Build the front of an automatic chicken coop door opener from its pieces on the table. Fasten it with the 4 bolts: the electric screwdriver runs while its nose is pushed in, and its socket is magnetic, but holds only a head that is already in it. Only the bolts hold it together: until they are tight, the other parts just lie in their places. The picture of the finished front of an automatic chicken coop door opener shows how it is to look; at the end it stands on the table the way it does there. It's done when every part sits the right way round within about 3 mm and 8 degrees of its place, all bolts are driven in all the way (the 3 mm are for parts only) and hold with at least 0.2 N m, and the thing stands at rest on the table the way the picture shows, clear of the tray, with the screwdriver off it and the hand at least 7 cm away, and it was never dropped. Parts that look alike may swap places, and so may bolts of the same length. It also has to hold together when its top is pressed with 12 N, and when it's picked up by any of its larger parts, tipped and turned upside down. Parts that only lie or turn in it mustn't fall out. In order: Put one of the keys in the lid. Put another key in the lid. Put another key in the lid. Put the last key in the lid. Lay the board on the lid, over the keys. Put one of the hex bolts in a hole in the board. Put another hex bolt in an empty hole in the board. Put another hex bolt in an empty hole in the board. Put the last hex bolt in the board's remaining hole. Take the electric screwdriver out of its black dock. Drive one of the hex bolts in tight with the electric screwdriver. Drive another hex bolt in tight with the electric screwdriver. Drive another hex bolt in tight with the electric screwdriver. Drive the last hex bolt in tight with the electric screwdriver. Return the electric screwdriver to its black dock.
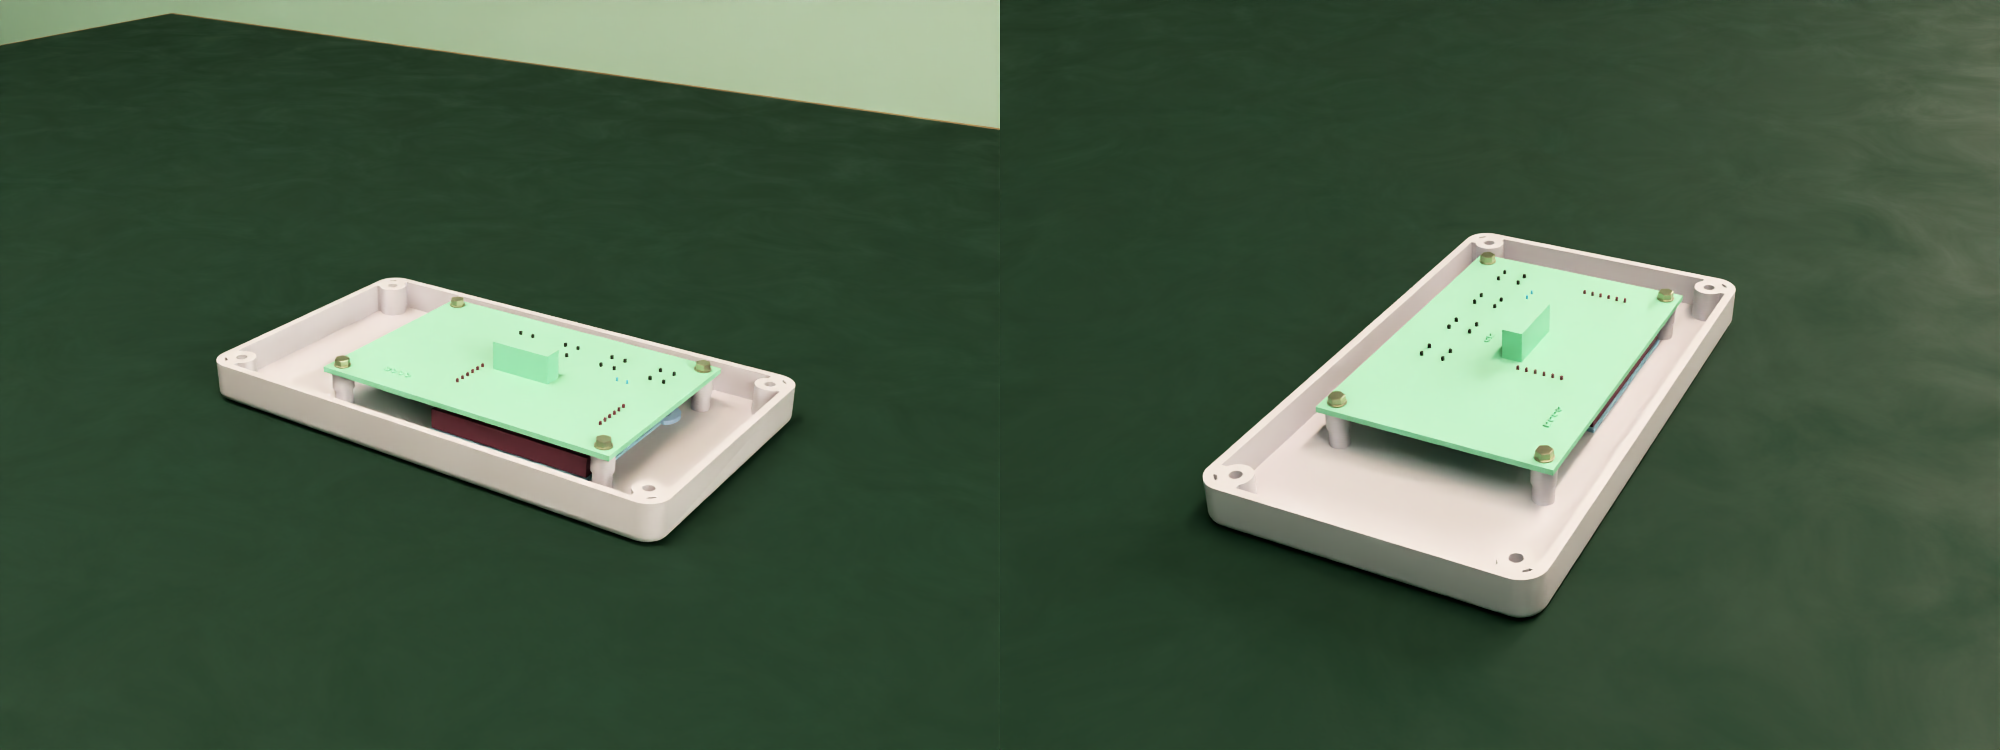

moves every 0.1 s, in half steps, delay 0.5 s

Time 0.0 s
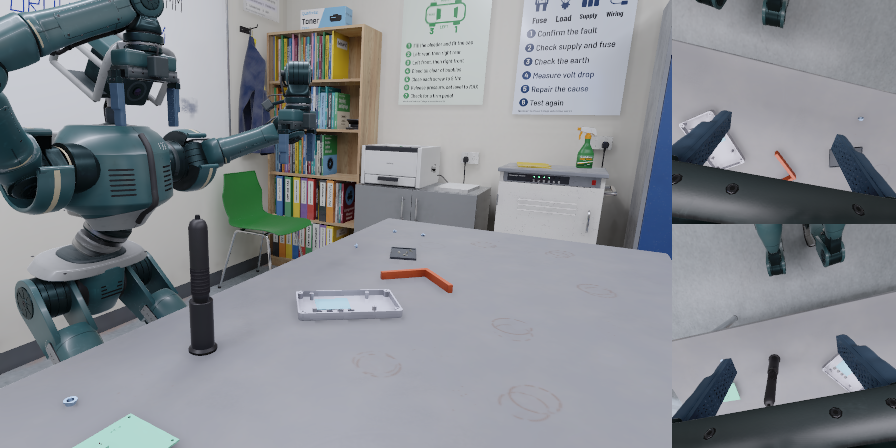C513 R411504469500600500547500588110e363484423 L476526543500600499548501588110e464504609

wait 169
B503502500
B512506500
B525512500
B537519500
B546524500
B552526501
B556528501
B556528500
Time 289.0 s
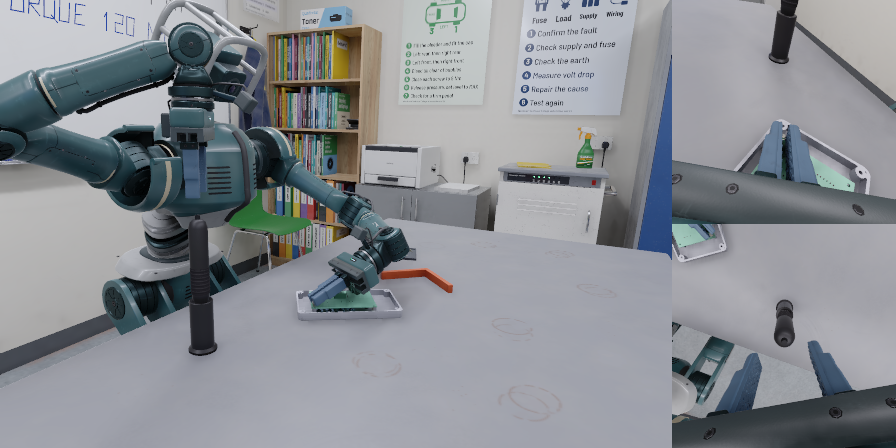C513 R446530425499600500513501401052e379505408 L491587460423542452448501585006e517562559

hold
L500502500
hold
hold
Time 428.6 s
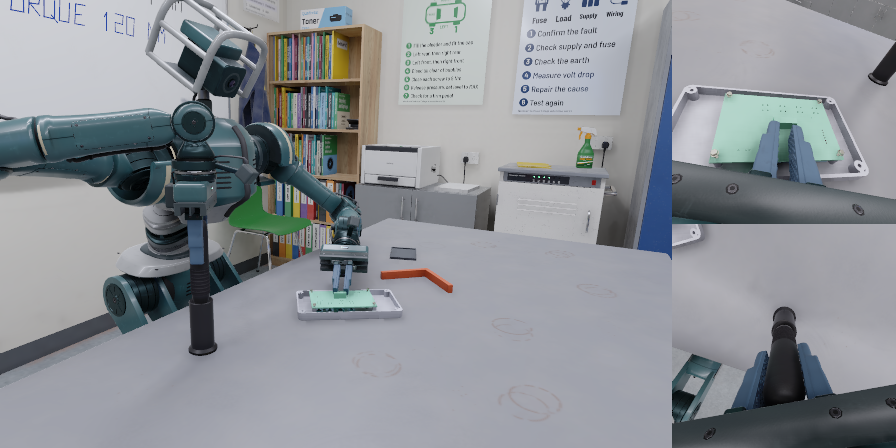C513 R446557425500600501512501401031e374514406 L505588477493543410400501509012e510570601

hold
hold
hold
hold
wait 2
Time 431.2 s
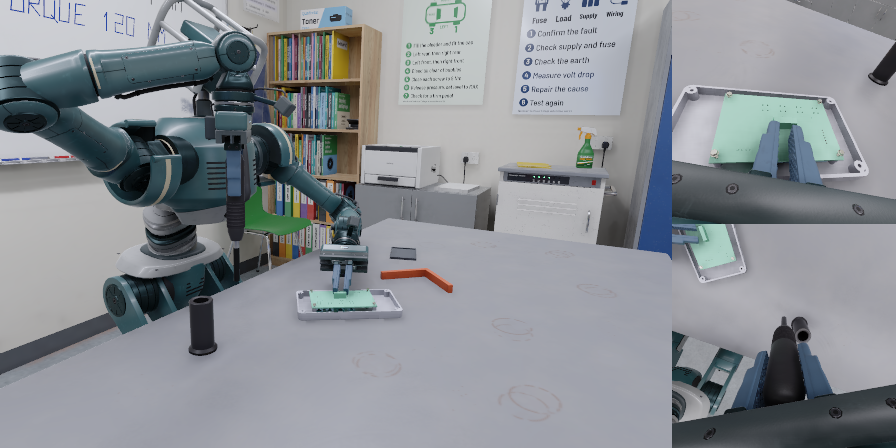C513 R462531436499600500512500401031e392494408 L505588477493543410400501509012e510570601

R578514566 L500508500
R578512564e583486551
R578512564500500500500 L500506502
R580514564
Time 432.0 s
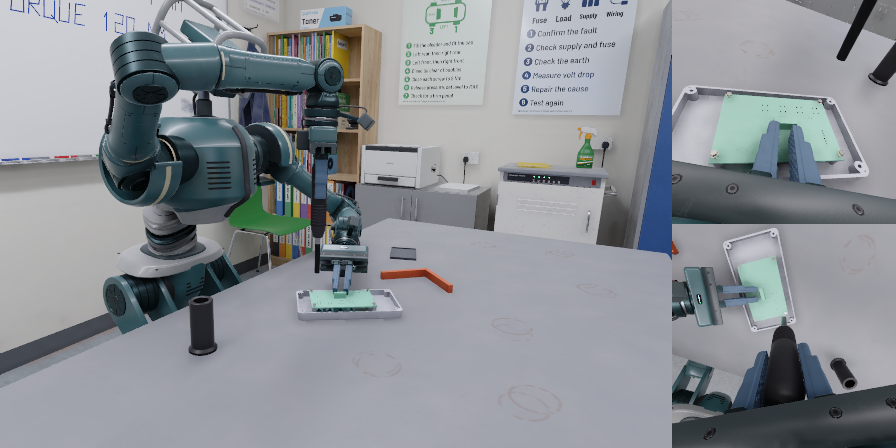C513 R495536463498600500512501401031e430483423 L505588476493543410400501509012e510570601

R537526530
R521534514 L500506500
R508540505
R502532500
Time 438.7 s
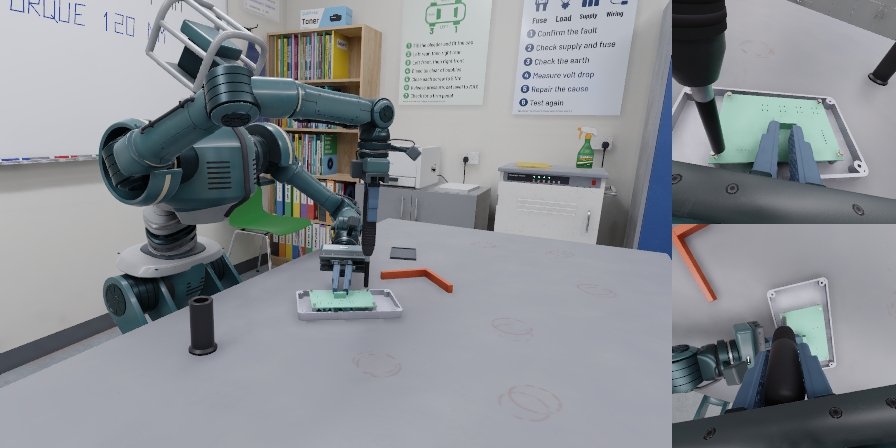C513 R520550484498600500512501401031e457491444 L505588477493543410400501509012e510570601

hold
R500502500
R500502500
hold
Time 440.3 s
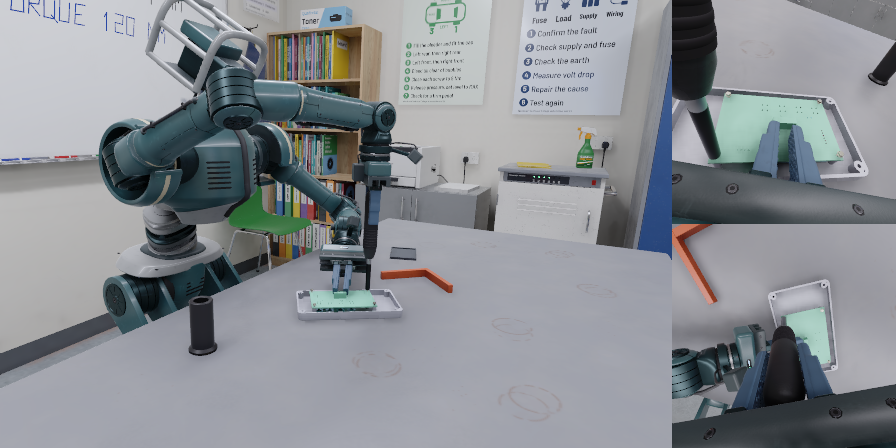C513 R521552484498600501512501401031e458492444 L505588477493543410400501509012e510570601

hold
hold
hold
hold
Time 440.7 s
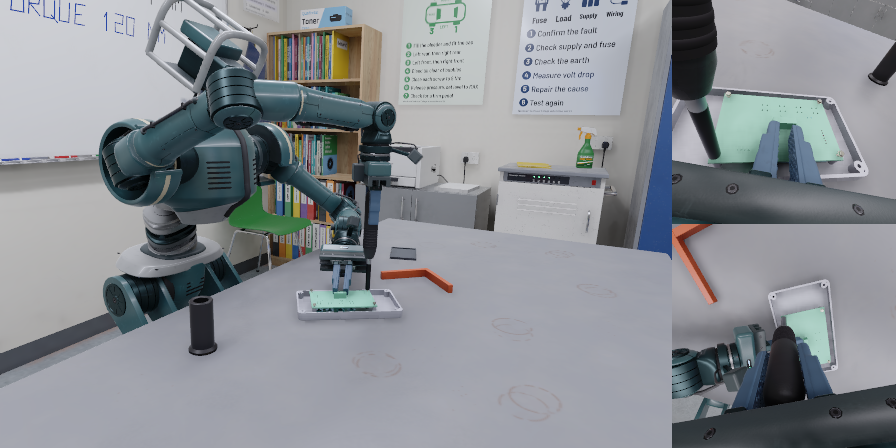C513 R521552484498600501512501401031e458492444 L505588477493543410400501509012e510570601

hold
hold
hold
R500500500
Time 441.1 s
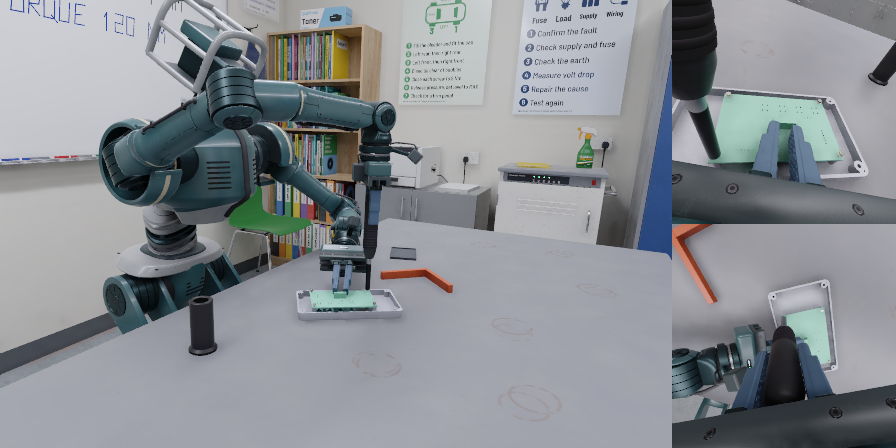C513 R521552484498600501512501401031e458492444 L505588477493543410400501509012e510570601

R500506500
R500512500
R500514500
R500512500 L502508502
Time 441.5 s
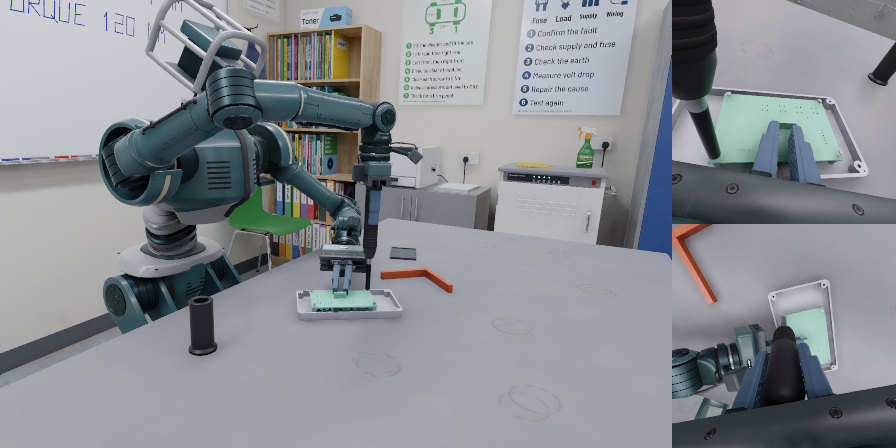C513 R521552484498600501512501401031e458492444 L505588477493543410400501509012e510570601

hold
R500512498
L500508500
hold
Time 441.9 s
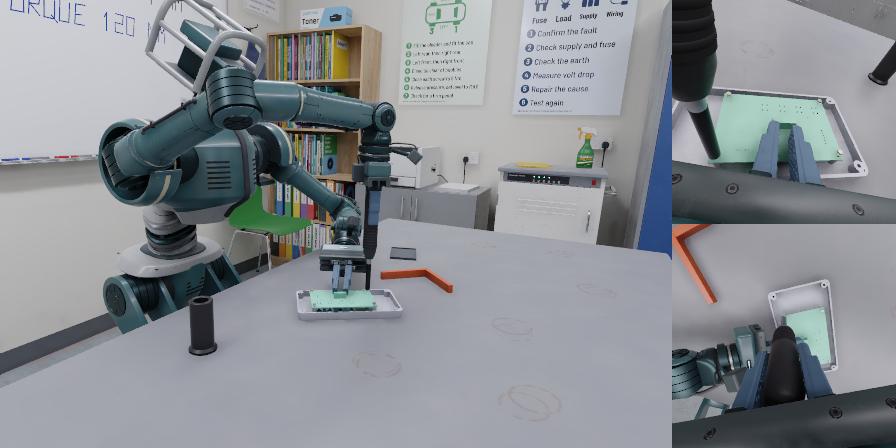C513 R521553484499600501512501401031e458492444 L505588477493543410400501509012e510570601

R500512500
hold
hold
R500512498
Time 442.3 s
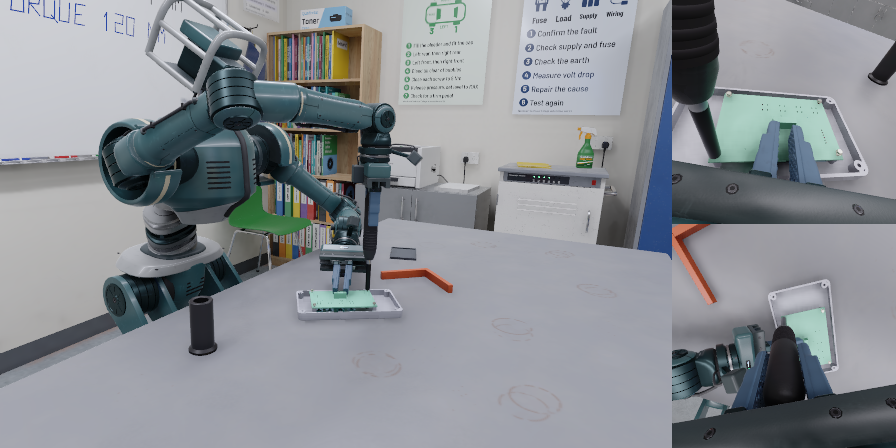C513 R521553484499600500512501401031e458492444 L505588477493543410400501509012e510570601

hold
hold
R500512500
hold
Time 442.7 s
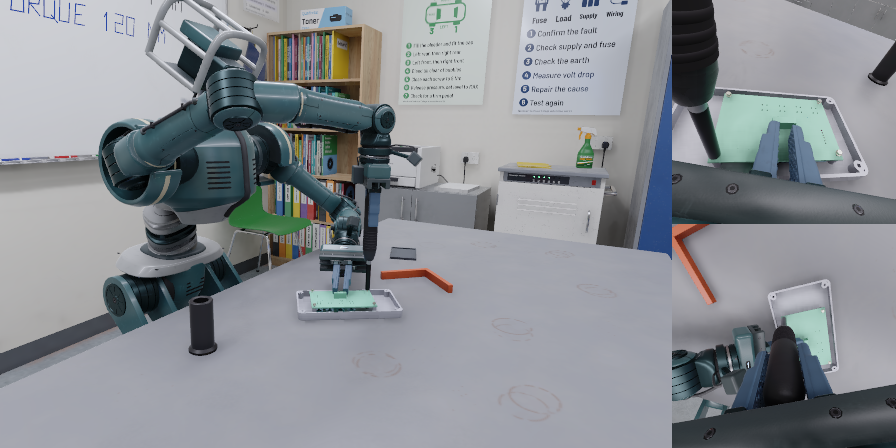C513 R521553484499600500512501401031e458492444 L505588477493543410400501509012e510570601

R500514500
hold
hold
hold
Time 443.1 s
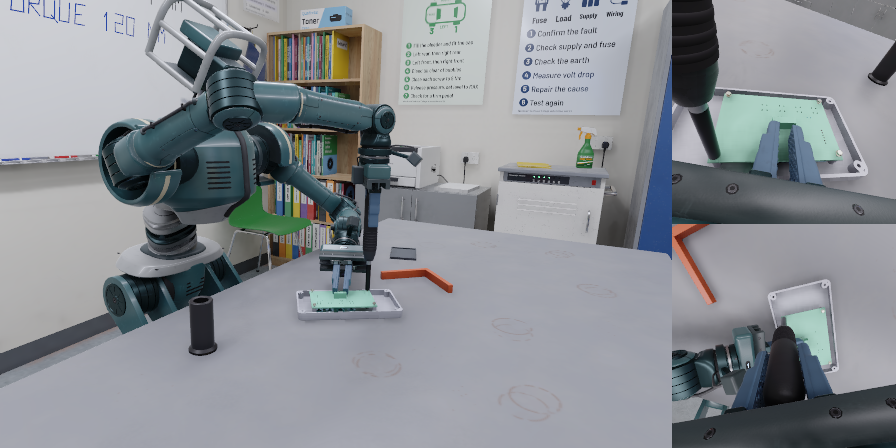C513 R521553484499600501512501401031e458493444 L505588477493543410400501509012e510570601

hold
hold
hold
hold
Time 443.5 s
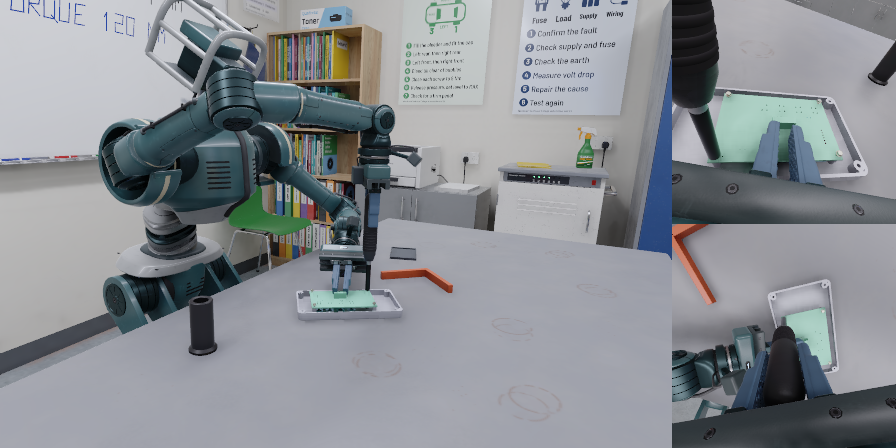C513 R521554484499600500512501401031e458493444 L505588477493543410400501509012e510570601

hold
R500514498
hold
hold
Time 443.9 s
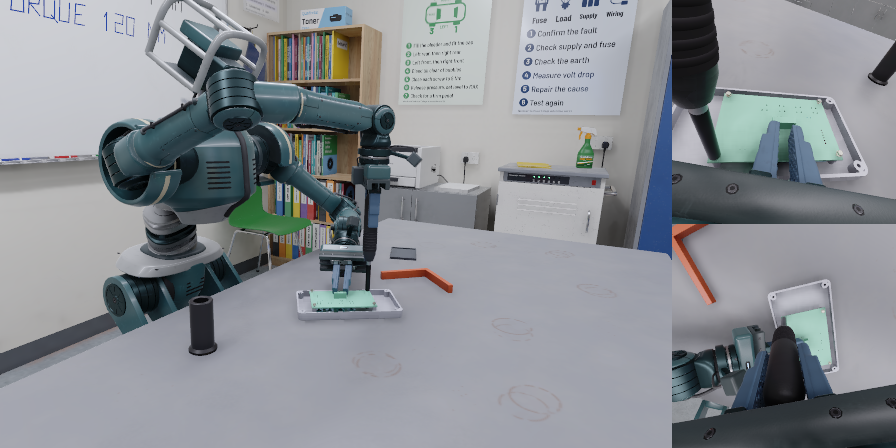C513 R521554484499600500512501401031e458493444 L505588477493543410400501509012e510570601

hold
hold
hold
hold
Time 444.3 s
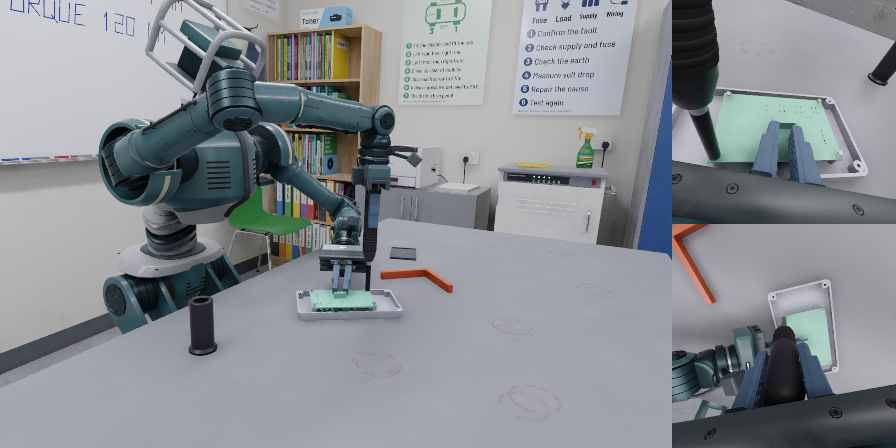C513 R521554484499600500512501401031e458493444 L505588477493543410400501509012e510570601

hold
hold
hold
R502514498
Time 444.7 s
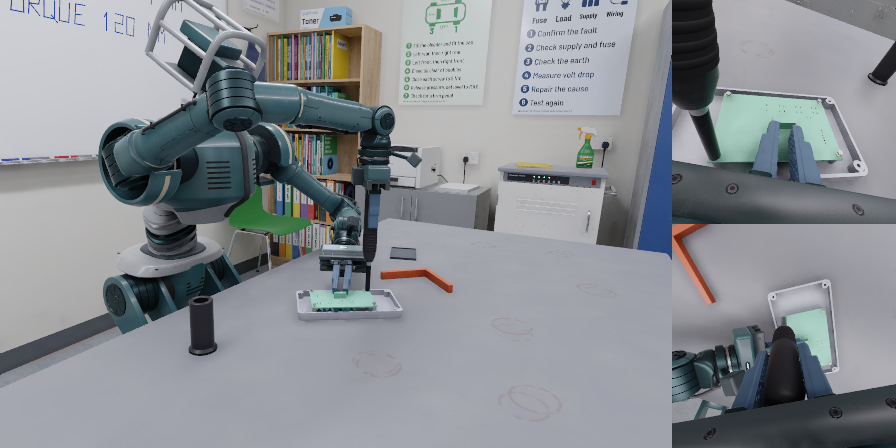C513 R521554484499600501512501401031e458493444 L505588477493543410400501509012e510570601

hold
hold
hold
hold
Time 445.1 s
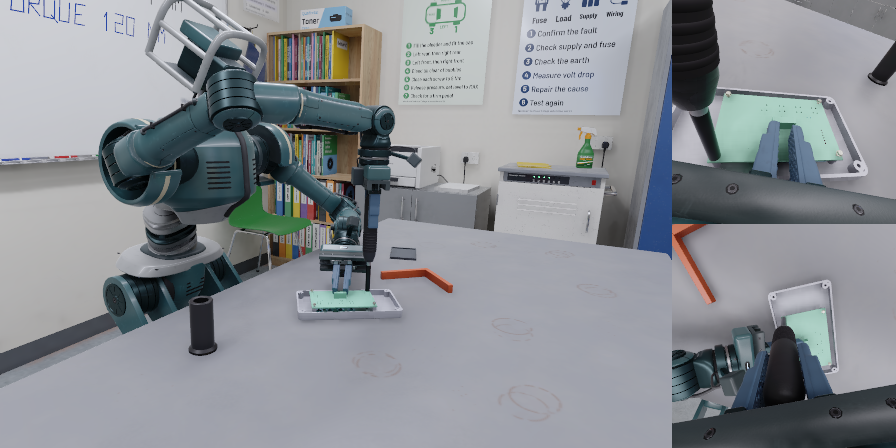C513 R521554484499600500513501401031e458493444 L505588477493543410400501509012e510570601

hold
hold
hold
hold
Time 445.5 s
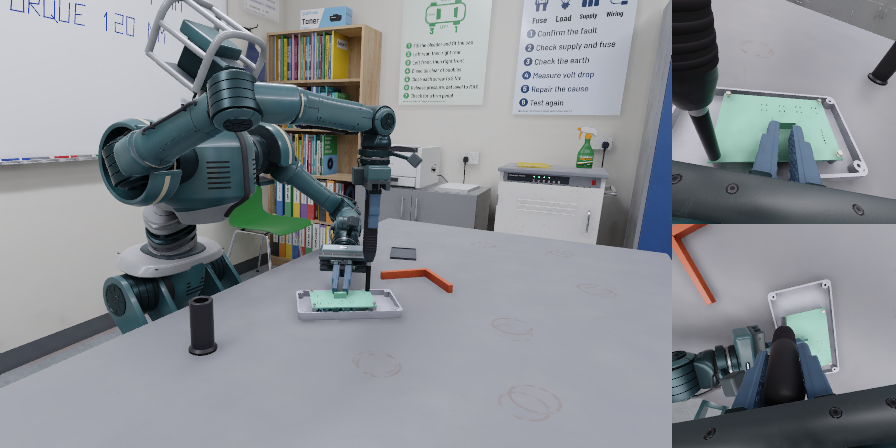C513 R521554484499600501512501401031e458493444 L505588477493543410400501509012e510570601

Re515576473
hold
R500512496
hold
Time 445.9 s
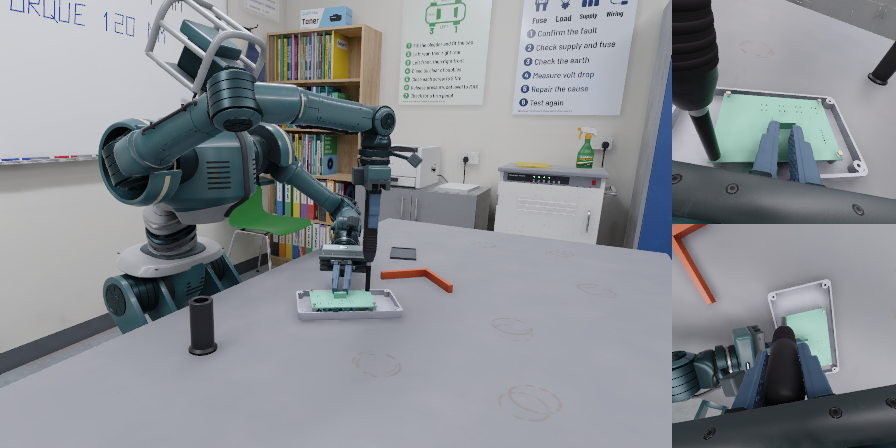C513 R521554484499600501512501401031e458493444 L505588477493543410400501509012e510570601

hold
hold
hold
hold
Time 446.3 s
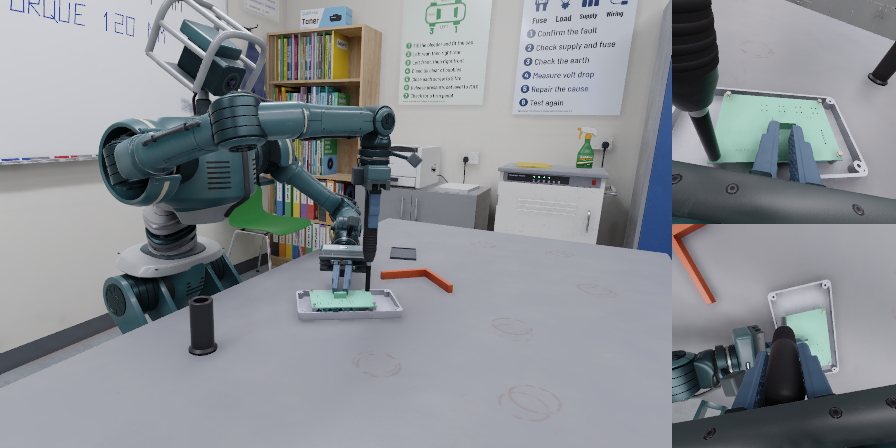C513 R521554484499600501512501401031e460502441 L505588477493543410400501509012e510570601

hold
hold
hold
hold
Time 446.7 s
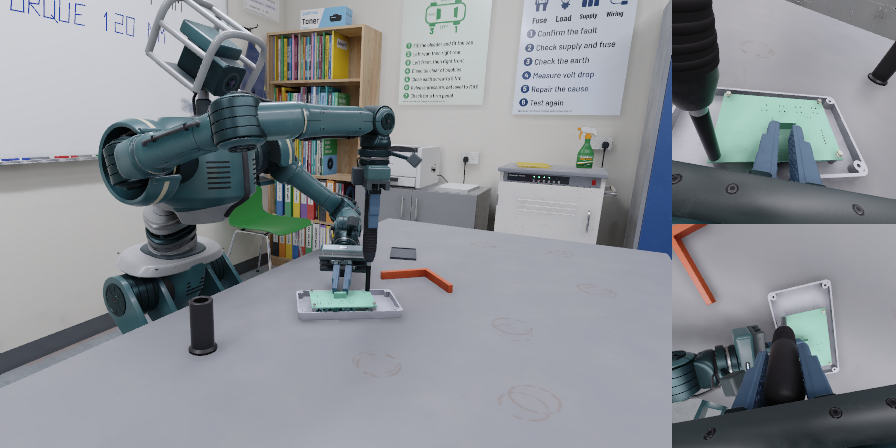C513 R521554484499600501512501401031e460502441 L505588477493543410400501509012e510570601

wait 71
R500506498
R500498498
R500490498
R500484498
R499474490
R498466476
R501478452
R501492428
R502500422
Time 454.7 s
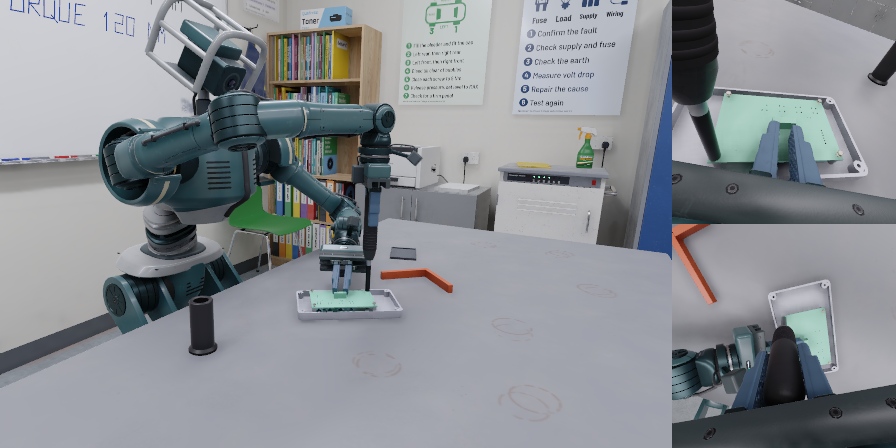C513 R521553484499600501512501401031e460501441 L505588477493543410400501509012e510570601

R501502430
R501504454 L502506502
R503508474
R503506492 L500508502
